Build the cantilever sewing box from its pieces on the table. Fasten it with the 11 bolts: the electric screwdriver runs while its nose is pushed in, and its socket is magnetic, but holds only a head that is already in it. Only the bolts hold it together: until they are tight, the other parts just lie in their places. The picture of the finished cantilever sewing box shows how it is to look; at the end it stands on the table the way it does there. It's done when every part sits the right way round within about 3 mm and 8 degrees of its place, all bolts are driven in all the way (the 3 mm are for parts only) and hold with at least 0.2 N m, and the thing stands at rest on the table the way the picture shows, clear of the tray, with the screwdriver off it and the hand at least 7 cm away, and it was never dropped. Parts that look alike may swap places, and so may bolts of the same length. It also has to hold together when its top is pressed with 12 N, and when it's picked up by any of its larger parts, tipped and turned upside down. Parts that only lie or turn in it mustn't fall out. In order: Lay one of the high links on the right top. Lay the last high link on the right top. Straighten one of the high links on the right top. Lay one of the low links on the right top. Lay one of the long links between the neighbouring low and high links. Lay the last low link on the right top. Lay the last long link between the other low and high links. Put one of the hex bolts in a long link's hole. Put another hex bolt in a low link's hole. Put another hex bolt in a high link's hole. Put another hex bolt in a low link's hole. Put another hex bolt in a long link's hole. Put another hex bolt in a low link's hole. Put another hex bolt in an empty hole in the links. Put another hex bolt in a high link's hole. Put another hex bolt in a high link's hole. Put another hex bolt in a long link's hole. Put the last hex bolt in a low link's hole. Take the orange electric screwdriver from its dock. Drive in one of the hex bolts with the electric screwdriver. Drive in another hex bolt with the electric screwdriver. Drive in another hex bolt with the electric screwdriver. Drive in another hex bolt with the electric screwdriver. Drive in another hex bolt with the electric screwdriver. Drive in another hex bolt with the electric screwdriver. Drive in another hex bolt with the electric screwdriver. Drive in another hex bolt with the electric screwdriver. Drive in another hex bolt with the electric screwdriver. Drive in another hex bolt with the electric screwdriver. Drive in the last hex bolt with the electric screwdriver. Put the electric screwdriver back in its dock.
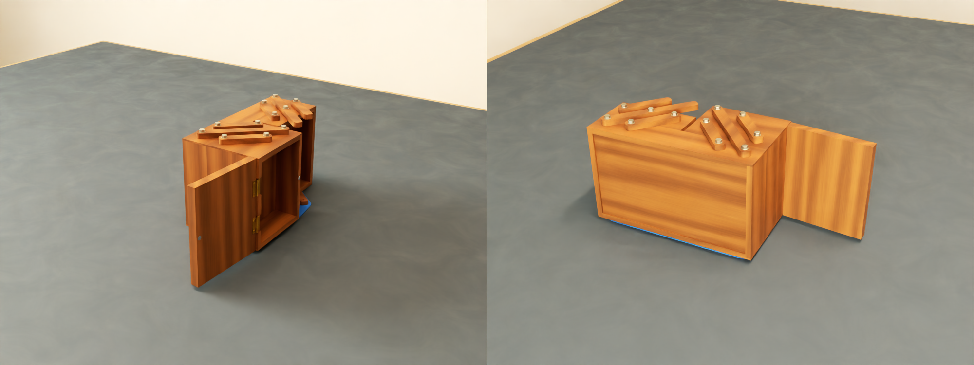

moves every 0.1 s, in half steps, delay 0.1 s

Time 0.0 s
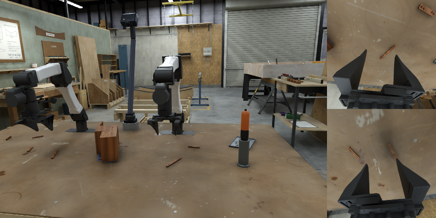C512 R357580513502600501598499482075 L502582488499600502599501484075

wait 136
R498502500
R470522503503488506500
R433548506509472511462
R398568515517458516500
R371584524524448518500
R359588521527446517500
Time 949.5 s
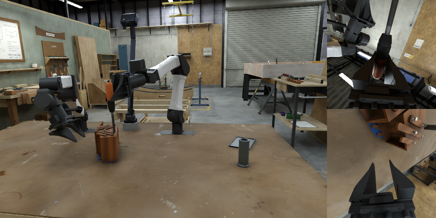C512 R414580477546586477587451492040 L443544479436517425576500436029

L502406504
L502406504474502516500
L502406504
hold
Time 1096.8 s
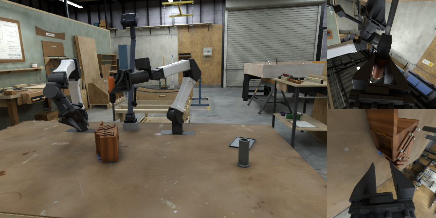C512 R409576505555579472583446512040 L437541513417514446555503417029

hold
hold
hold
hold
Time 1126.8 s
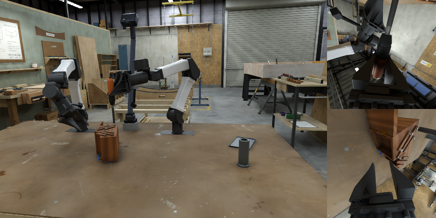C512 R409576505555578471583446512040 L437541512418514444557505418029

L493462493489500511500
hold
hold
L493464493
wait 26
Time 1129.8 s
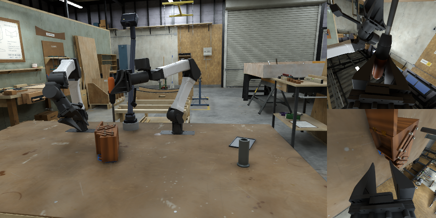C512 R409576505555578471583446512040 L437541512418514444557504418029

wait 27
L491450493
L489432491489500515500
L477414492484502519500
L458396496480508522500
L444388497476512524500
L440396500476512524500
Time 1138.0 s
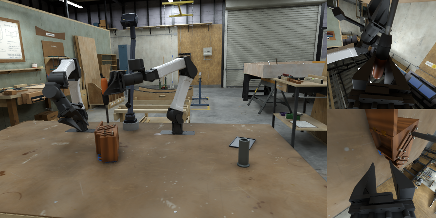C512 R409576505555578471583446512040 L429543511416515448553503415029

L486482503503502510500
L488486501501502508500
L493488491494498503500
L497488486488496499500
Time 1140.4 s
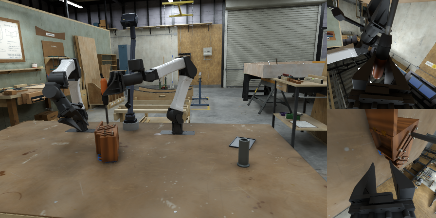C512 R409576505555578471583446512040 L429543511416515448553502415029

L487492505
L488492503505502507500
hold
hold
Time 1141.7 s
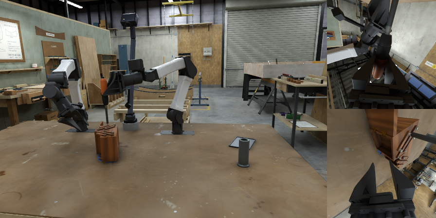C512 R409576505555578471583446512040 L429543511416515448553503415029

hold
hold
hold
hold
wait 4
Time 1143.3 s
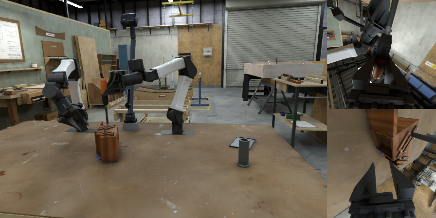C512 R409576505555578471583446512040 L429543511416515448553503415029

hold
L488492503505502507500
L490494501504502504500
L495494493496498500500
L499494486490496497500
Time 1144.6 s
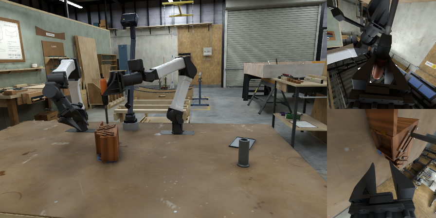C512 R409576505555578471583446512040 L429543511416515448553503415029

hold
L490494501
hold
hold
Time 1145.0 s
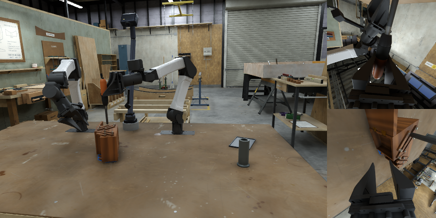C512 R409576505555578471583446512040 L428543511416516448553503415029

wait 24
L494502503506502503500
L502532504509500491500
L511568507516500477500
L521604514523500466500
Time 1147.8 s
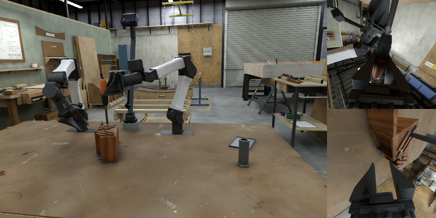C512 R409576505555578471583446512040 L429543511416516448553502415029

L532640521532500457500
L542668528539500447500
L547686535544500442500
L547686536546500442500
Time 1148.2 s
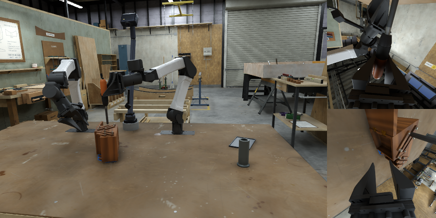C512 R409576505555578471583446512040 L429545510417518448553501415029

hold
hold
L547678536
L545676536543500446500
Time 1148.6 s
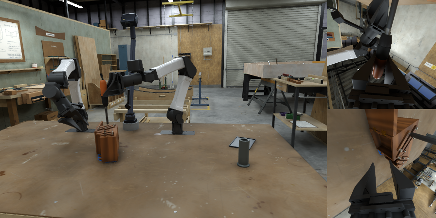C512 R409576505555578471583446512040 L429545510417519448553501415029

L545676534
hold
hold
hold
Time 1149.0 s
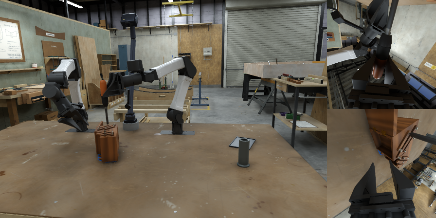C512 R409576505555578471583446512040 L429546510417519448553501415029

hold
hold
hold
L545676536
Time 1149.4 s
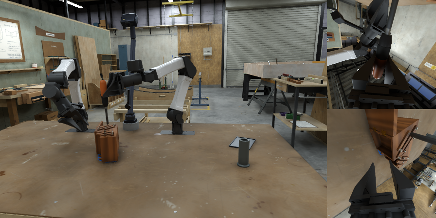C512 R409576505555578471583446512040 L429546510417519448553501415029

hold
hold
hold
L545676536
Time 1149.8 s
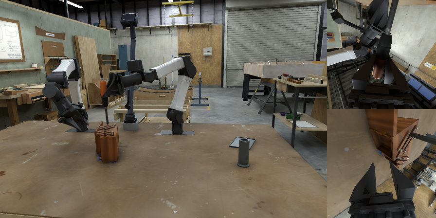C512 R409576505555578471583446512040 L429546510417519448553501415029

hold
hold
hold
L545676534
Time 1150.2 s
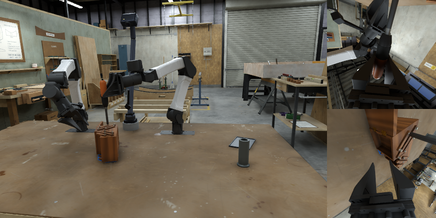C512 R409576505555578471583446512040 L429546510417519448553501415029

hold
L545678534
hold
hold
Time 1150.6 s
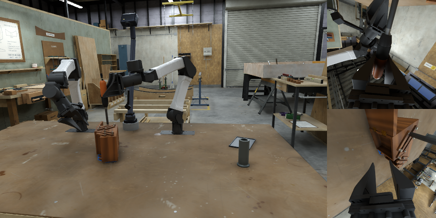C512 R409576505555578471583446512040 L429546510417519448553502415029

L545678536543500446500
hold
hold
hold
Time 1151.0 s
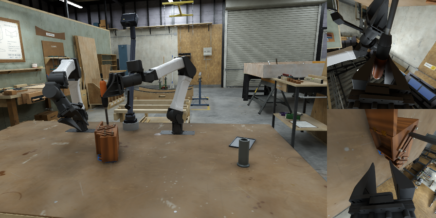C512 R409576505555578471583446512040 L429546510417519448553502415029

hold
hold
hold
hold
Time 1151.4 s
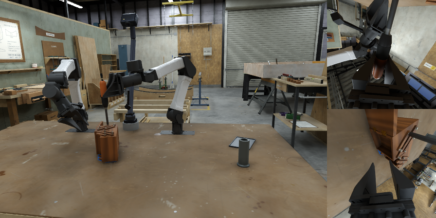C512 R409576505555578471583446512040 L429546510417519448554502416029

hold
hold
L545678536
hold
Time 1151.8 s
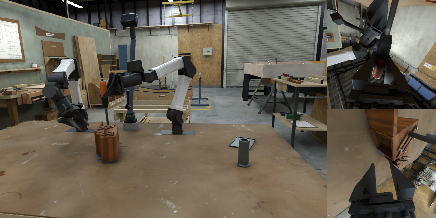C512 R409576505555578471583446512040 L429546510417519448554502416029

hold
hold
L547678536
hold
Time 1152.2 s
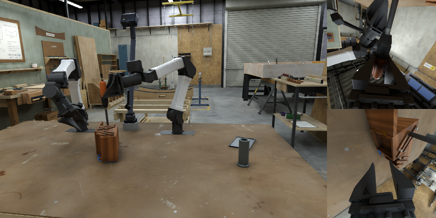C512 R409576505555578471583446512040 L429546510417519448554502416029

hold
hold
hold
hold
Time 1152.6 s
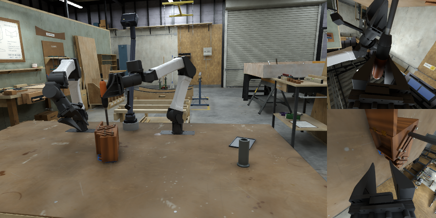C512 R409576505555578471583446512040 L429546510417520447554502416029

L539658534537502451500
L522602522525502470500
L505544509511502489500
L498496500500502502500
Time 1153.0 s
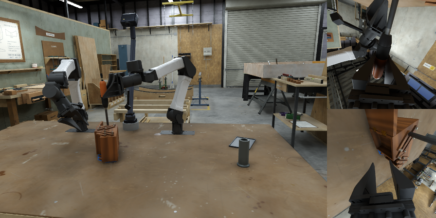C512 R409576505555578471583446512040 L429546510417519447554503416029

L492468495493502511500
L490466495491502511500
L490468495
hold
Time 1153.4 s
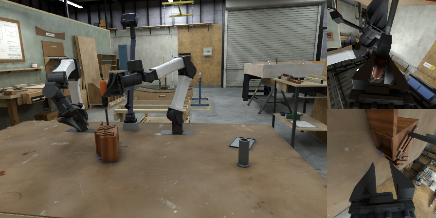C512 R409576505555578471583446512040 L429545510417517447554504416029

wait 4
L490462495491502511500
L496428500486500521500
L500396504481500530500
L504386504477500530500
L506380503473500530500
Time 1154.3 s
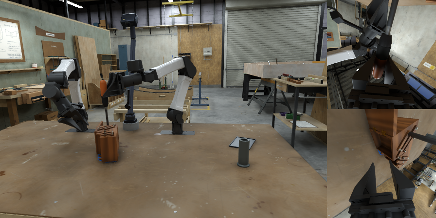C512 R409576505555578471583446512040 L429544510417517447554504416029

L506378505475500532500
L506382505479500532500
L502406502484500525500
L496438500486500517500
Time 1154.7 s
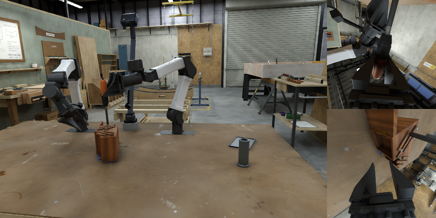C512 R409576505555578471583446512040 L430542510416514447554504416029

L492458495491500511500
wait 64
L491452493
L489436485489498515500
L484418474486498517500
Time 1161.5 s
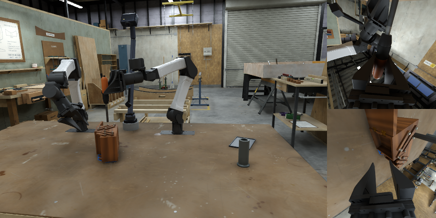C512 R409576505555578471583446512040 L430541511416514447554504416029

L469398461482498520500
L458386450478498524500
L455392444
L459416446
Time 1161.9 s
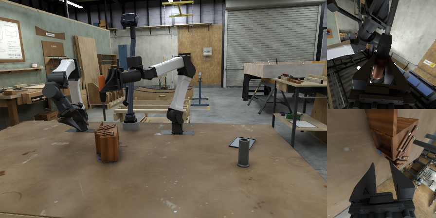C512 R409576505555578471583446512040 L426537506417512445555504417029

L470456459483500514500
L479480472487500511500
L486482483487502511500
L489474489487502513500
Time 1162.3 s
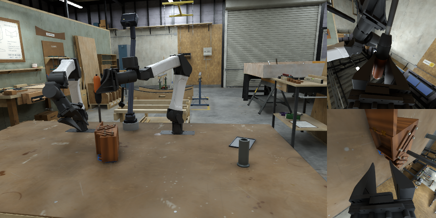C512 R409576505555578471583446512040 L423539502418513445556504417029

L491470489487502513500
L491470489
L491468489
hold
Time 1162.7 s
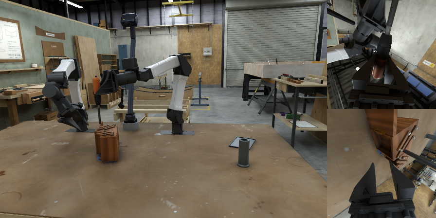C512 R409576505555578471583446512040 L423541502418514445556504417029

hold
hold
hold
hold
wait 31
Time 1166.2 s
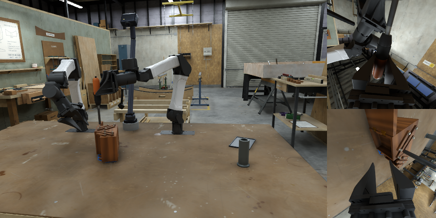C512 R409576505555578471583446512040 L423541502418514445556503417029

L493464489487500511500
L495468489489500507500
L495474487490498503500
L495480489494498503500
L493484491496500504500
L488482495499500508500
L486480497499502510500
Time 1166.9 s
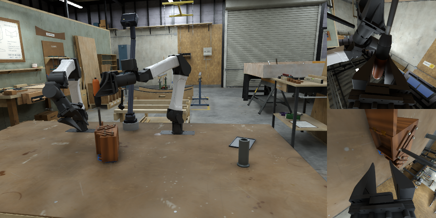C512 R409576505555578471583446512040 L423543502418516445556503417029

L484484499503502510500
L486488495501502508500
L493490487494498503500
L498490482488496499500
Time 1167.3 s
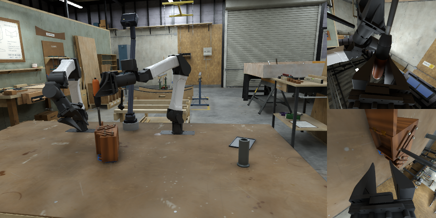C512 R409576505555578471583446512040 L422543502418515445556504417029

L498490482
L497490486492498499500
L490490495499500506500
L488490501505502509500
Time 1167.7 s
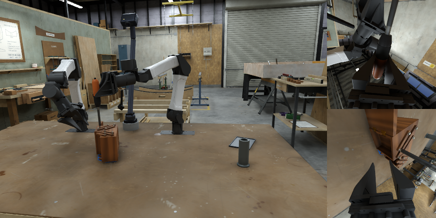C512 R409576505555578471583446512040 L422543501418515445556503417029

L488492503507502509500
L490492497503502506500
L497492490496498502500
L501492484490496497500
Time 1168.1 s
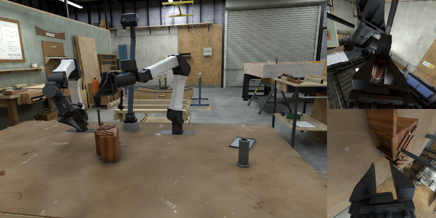C512 R409576505555578471583446512040 L422543502418515445556504417029

L500492482488496497500
L497492486492498499500
L490492495500500504500
L486492501507502509500
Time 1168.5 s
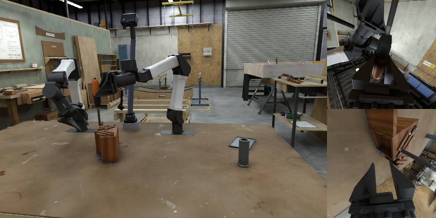C512 R409576505555578471583446512040 L422543501418515445556503417029

hold
L488494497503502506500
L495490489496498502500
L499490486490496497500
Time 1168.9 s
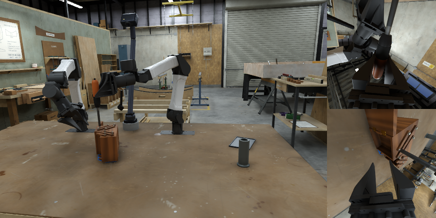C512 R409576505555578471583446512040 L422543501418516445556504417029

L499490484488496497500
L497492488492498499500
L492490495500500504500
L488490503505502509500
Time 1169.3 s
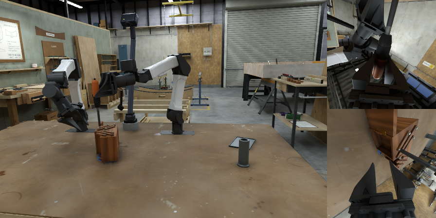C512 R409576505555578471583446512040 L422543501418516445556503417029

L488492501
L490492499503502506500
hold
L490492499
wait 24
L490494499
L496520500505502494500
L506554501510500483500
L515592507517500469500
L527630515526500458500
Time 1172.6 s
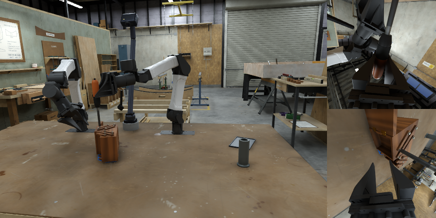C512 R409576505555578471583446512040 L422544501418516445556503417029

L536662521535500449500
L545688530542500442500
L549694533544500440500
L549692533
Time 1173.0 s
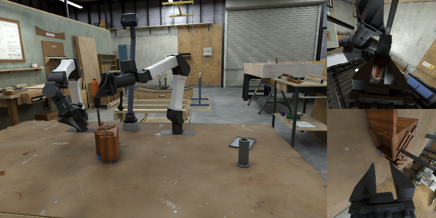C512 R409576505555578471583446512040 L422545501418518445556502417029

hold
L549688535
L547688535543500444500
L547688535545500446500
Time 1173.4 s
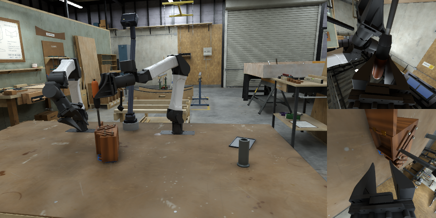C512 R409576505555578471583446512040 L422545501418518445556502417029

hold
L547688535
hold
hold
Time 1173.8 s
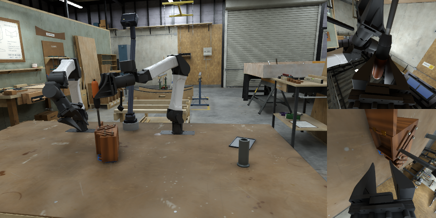C512 R409576505555578471583446512040 L422546501418518445556502417029

L547688535
hold
L547688535
hold
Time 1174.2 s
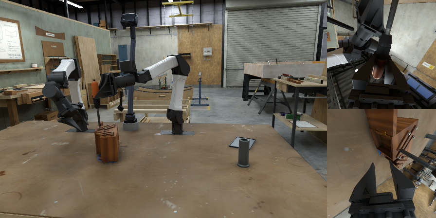C512 R409576505555578471583446512040 L422546501418518445556502417029

L547688535
L547690535
hold
hold
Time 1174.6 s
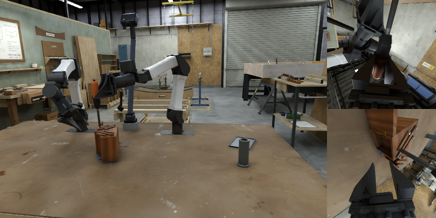C512 R409576505555578471583446512040 L422546501418518445556502417029

L547690535545498444500
hold
hold
hold
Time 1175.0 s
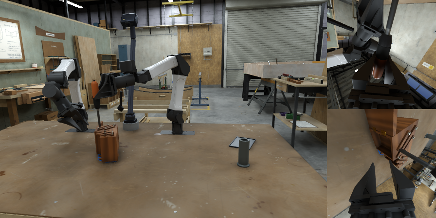C512 R409576505555578471583446512040 L422546501418519445556502417029

hold
L547688535
hold
hold
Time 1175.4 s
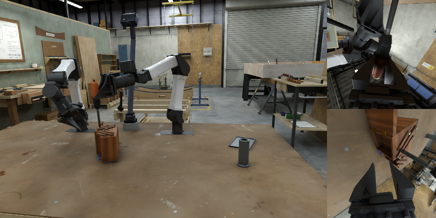C512 R409576505555578471583446512040 L422546501419519445556503417029

L547688535
hold
hold
hold
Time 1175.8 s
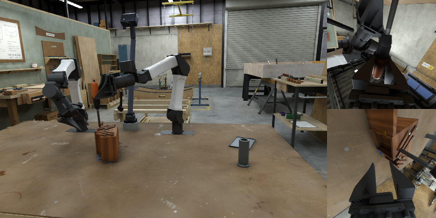C512 R409576505555578471583446512040 L422546501419519445556503417029

L547688536
L547688535
hold
L547690535
